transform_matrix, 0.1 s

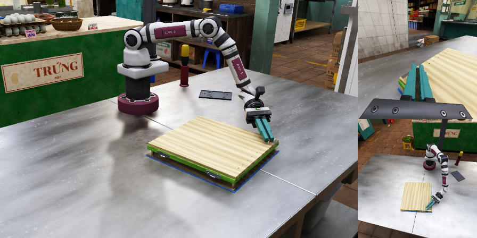R 593 51 60, 77 -59 -25, -62 -78 -5, 6. Camera 1113 -875 559, -65 65 -40, 70 71 2
matrix: 0.166 -0.619 0.768 0.593 -0.196 -0.784 -0.589 0.051 0.966 -0.053 -0.252 0.060; gripper: 0.006

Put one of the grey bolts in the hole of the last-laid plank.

matrix: 0.167 -0.618 0.768 0.593 -0.198 -0.784 -0.588 0.051 0.966 -0.054 -0.254 0.060; gripper: 0.021
